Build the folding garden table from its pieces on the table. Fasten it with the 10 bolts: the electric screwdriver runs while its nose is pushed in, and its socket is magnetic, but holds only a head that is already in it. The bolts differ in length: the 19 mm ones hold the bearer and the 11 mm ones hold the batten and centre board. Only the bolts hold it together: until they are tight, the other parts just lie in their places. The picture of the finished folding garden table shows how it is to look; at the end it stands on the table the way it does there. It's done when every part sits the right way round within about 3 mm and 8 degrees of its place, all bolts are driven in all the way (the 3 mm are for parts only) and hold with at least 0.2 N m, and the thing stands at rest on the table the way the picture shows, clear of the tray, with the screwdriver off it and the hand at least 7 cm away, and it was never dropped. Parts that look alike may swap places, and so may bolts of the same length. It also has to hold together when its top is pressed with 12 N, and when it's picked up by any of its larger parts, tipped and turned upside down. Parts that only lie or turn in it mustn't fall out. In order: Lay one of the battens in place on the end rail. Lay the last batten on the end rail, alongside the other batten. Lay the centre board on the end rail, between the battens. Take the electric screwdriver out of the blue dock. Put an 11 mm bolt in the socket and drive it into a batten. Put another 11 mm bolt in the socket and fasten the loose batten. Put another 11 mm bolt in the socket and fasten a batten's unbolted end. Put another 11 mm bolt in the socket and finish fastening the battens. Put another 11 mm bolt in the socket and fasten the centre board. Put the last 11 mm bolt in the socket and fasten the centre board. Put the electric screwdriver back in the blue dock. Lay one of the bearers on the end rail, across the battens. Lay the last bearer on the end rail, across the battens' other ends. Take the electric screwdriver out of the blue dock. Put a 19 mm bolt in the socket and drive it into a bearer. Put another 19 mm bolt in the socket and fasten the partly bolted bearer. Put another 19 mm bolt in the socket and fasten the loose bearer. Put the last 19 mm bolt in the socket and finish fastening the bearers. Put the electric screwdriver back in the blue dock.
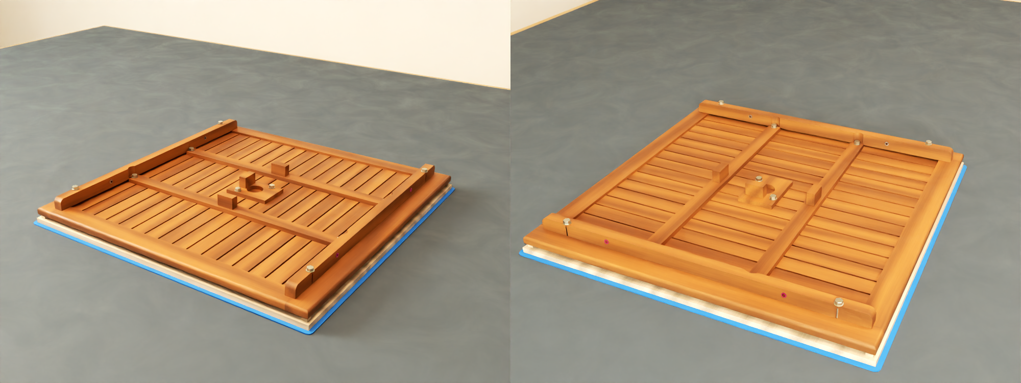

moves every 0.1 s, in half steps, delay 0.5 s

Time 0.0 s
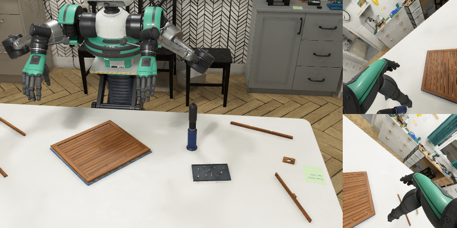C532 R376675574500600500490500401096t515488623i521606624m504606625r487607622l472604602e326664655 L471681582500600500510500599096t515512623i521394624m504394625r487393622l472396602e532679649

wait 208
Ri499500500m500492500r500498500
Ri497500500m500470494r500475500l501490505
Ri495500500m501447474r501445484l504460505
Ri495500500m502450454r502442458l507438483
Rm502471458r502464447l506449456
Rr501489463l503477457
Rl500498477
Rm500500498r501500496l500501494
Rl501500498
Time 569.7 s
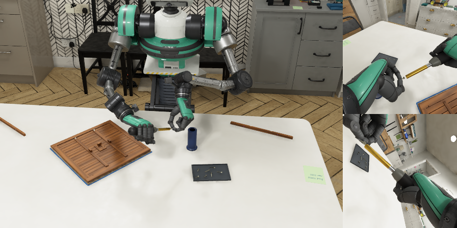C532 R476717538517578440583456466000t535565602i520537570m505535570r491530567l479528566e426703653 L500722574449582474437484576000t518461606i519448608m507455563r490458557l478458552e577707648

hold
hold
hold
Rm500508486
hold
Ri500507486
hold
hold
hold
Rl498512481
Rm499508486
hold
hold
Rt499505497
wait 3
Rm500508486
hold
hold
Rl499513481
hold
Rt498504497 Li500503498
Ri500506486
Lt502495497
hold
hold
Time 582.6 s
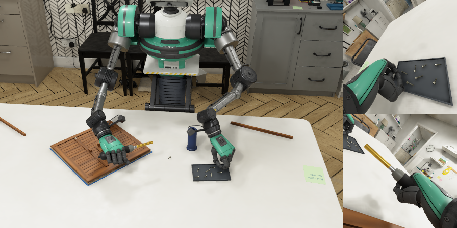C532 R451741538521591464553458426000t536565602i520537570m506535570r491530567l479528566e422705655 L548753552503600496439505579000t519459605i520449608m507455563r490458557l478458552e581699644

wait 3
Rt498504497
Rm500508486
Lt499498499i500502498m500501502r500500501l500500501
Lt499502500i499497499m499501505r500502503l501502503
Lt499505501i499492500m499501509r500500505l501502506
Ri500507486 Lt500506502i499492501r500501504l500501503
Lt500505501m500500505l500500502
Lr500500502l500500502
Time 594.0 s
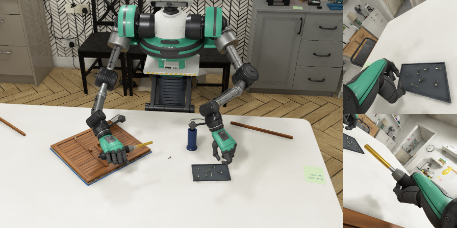C532 R451741538521591464553458426000t536565602i520537570m505535570r491530567l479528566e422705655 L548745551499600502440498580004t518467607i518439608m506456574r490460566l479461560e582696642

Rt498505498 L484494495516536505500
L486496496514536504500
Rt498505497 L484494495513536506500
L486494496510536507500
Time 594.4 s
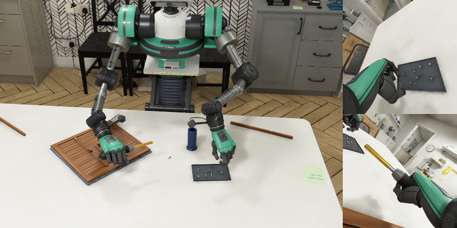C532 R451741538521591464553458426000t536565602i520537570m505535570r491530567l479528566e422705655 L546745551500599512456489589005t518468607i518438608m506456575r490460566l479461560e581694640

L484494495509536508500
Rl498513482 L485496497507536507500
L485496497506538509500
L484496499503538509500
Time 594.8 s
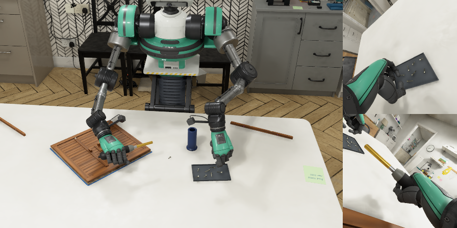C532 R451741538521591464553458426000t536565602i520537570m505535570r491530567l479528566e422705655 L543744551501597522476479595005t518468607i518438608m506456575r490460566l479461560e579691637

L484496499503538509500
L484498499501538510500
Ri500507486 L485500497498538511500
Rr499511483 L484500499497538512500
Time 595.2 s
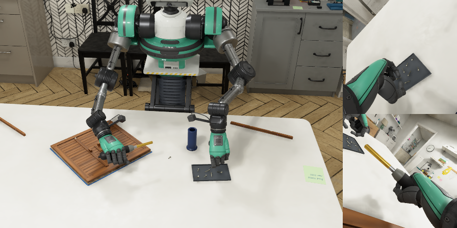C532 R451741538521591464553458426000t536565602i520537570m505535570r491530567l479528566e422705655 L540743550504595530505470595005t518468607i518438608m506456575r490460566l479461560e576690635

L484500499495536511500
L487500499494536513500
L487500499491536513500
L486502500489534514500
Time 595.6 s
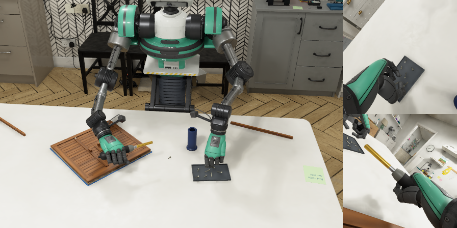C532 R451741538521591464553458426000t536565602i520537570m505535570r491530567l479528566e422705655 L537742549506595531528469591005t518468607i518438608m506456575r490460566l479461560e574688634

Rm501508486l499513481 L484504502487534513500
L484504502486534515500e502502504
L484502499483532515500
Rm500508486 L486502500481530514500
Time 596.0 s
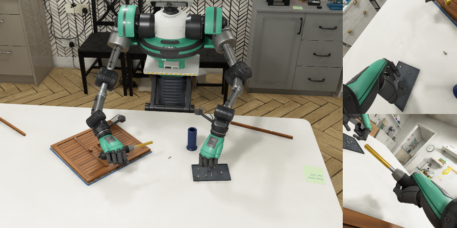C532 R451741538521591464553458426000t536565602i520537570m505535570r491530567l479528566e422705655 L534743549506596526556475579005t518468607i518438608m506456575r490460566l479461560e572688633

L484506502480530513500
L486504500479528515500
L486504500480524513500
Rl498512481 L490504501485518509500
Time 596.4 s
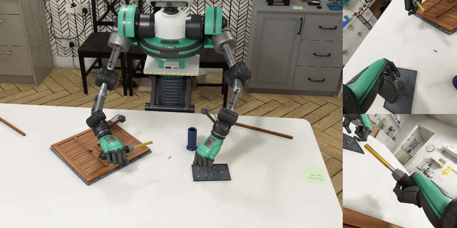C532 R451741538521591464553458426000t536565602i520537570m506535570r491530567l479528566e422705655 L530744548502599517576487564005t518468607i518438608m506456575r490460566l479461560e572690634

L493502503490512505500
hold
hold
hold
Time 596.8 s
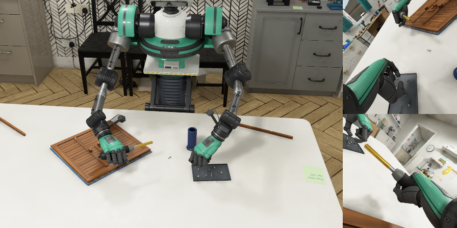C532 R451741538521591464553458426000t536565602i520537570m506535570r491530567l479528566e422705655 L527745547495600503588503548005t518468607i518438608m506456575r490460566l479461560e572692635

hold
hold
Rl499513481
Rm499508486
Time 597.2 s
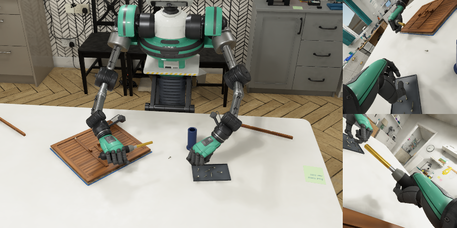C532 R451741538521591464553458426000t536565602i520537570m506535570r491530567l479528566e422705655 L525745547490599496592511539005t518468607i518438608m506456575r490460566l479461560e572694636

Rt498506497
hold
Rl498512481
Rm500508486
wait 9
Rt498506496
hold
hold
Rl499513480
hold
Rt498505496
hold
hold
Rm501508486
hold
hold
Rm500508486
hold
Rt499504498
Rl498513481
Ri500506486 L500502500
L499506502
L499514502
Rt498504498 L501522503
L502526501
L502526501
L500522500499500502500
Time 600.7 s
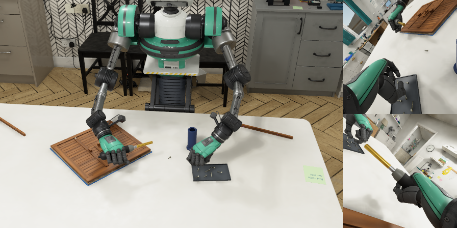C532 R451741538521591464553458426000t536566601i520537570m506535570r491530567l479528566e422705655 L525745547490599496591511539005t518468607i518438608m506456575r490460566l479461560e572694636

Rm499508486 L500520500
L500514500
L502510501
Rm500508486 L499508502
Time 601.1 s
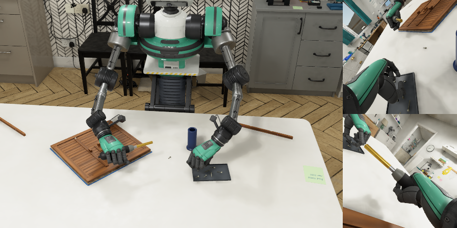C532 R451741538521591464553458426000t536565602i520537570m506535570r491530567l479528566e422705655 L525750547490599496591511539005t518468607i518438608m506456575r490460566l479461560e571694636

L499508502
Lt500501500
L499506502
L499506502
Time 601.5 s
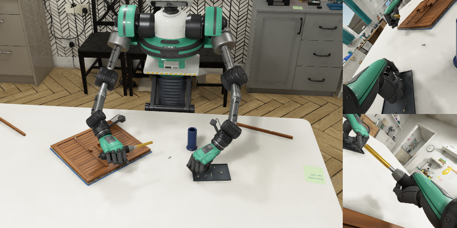C532 R451741538521591464553458426000t536565602i520537570m505535570r491530567l479528566e422705655 L525754547489599496591511539005t518468607i518438608m506456575r490460566l479461560e569695636

hold
R500498500
Lt500502502
Li499499499
hold
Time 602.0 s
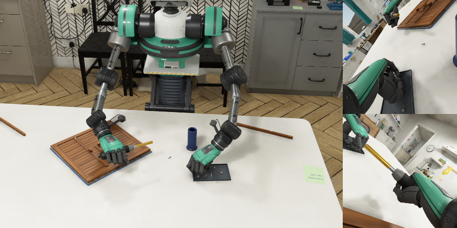C532 R451741538521591464553458426000t536565602i520537570m505535570r491530567l479528566e422705655 L525755547489599496591511539005t517467605i518438608m506456575r490460566l479461560e568695636

hold
Lt500501502i500501500
Lt500496501i500504500
Rl499513481
Li500505501
Li500505500
Li501505500
Lt501499501i501505500
Lt500498501i500505500
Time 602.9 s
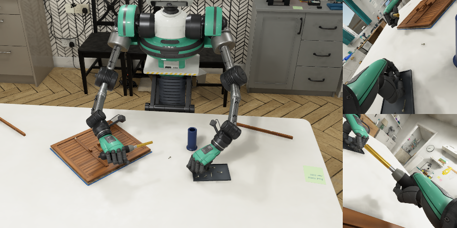C532 R451741538521591464553458426000t536565602i520537570m505535570r491530567l479528566e422705655 L525755547490599496591511539002t517466606i518440608m506457574r490460566l479461560e568695636

Li500503500
Lt500497501
Lt501500500i500502499
Lt501498498i501504497m500500497r500500498l501499498
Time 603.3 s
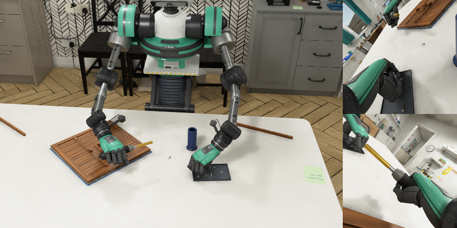C532 R451741538521591464553458426000t536565602i520537570m505535570r491530567l479528566e422705655 L525755547490599496591511539000t517463605i519445608m506457574r490460566l479461560e568695636

Lr500500497
Rm501508486 Lt501497499i501504498m500500497r500500497l501500497
Rl498512481 Lm500500497r500500497l500500497
Rr498510484 Lm500500497r500500497
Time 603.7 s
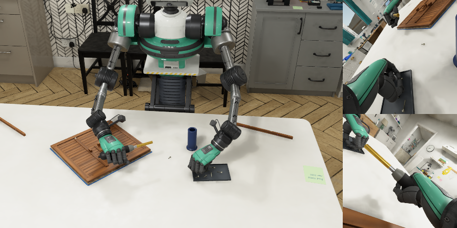C532 R451741538521591464553458426000t536565602i520537570m505535570r491530567l479528566e422705655 L525755547489599496591512539000t517461606i519448608m506457574r490460566l479461560e568695636

Rm500508486 Lt500497499m500500497r500500497l500500498
Lm500500497r500500497l500499498
Lm500500497l500499498
Lm500500497r500499498l500499498
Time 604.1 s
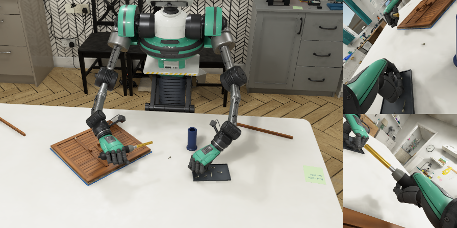C532 R451741538521591464553458426000t536565602i520537570m506535570r491530567l479528566e422705655 L525755547489599496591512539000t518462605i520448607m506456571r490460563l479461557e568695636

Lm500499498
Lr499498499l500499499
L499502502
L499498502
L501494503
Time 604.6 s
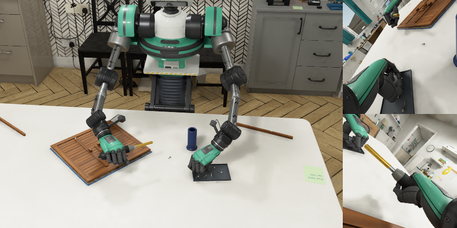C532 R451741538521591464553458426000t536565602i520537570m506535570r491530567l479528566e422705655 L525755547489599496591512539000t518461605i520448607m506456567r491460559l479460554e568695636

Ri501506486r499511483l499513481 L501488503
L499484502
L500480500t501497499
L502480501m500500499r500499499
Rm499508486 L502482501
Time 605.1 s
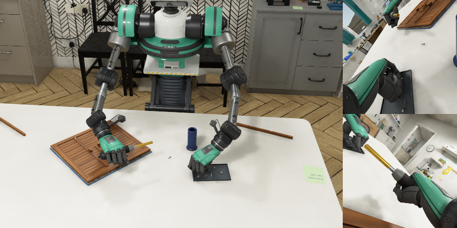C532 R451741538521591464553458426000t536565602i520537570m506535570r491530567l479528566e422705655 L525755547489599496591511539000t517461605i520449607m506455565r490458557l478459552e568695636

L500488500
L500492500i500504498
Rt497505497 Ll500500499
Ri500506486m500508486
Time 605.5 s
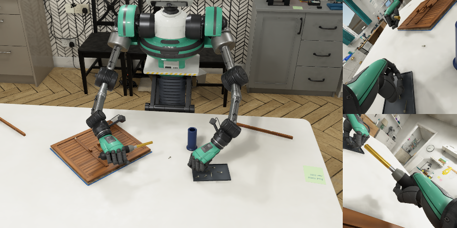C532 R451741538521591464553458426000t536565602i520537570m506535570r491530567l479528566e422705655 L525753548489599496591511539000t517461605i520449608m506455565r490458557l478459552e570695637

hold
Rt498505497
hold
hold
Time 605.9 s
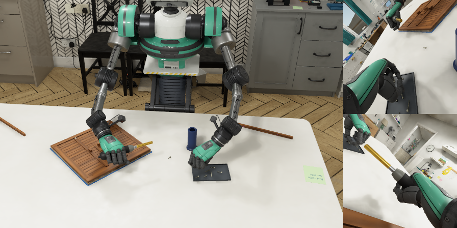C532 R451741538521591464553458426000t536565602i520537570m505535570r491530567l479528566e422705655 L525750547490599496591511539000t518461605i520449608m506455564r490457557l478459552e571695637

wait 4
Rl498513482
hold
Rr499511484
hold
hold
hold
R501490503500502500500 L500496500
R501476506 L499490502
R502456511497506501500t499505497l498512481 L497478505
R505430515496510502500 L492466509
R509408520493514503500 L485452512502498501500
R509394523492514505500 L476440515505496503500
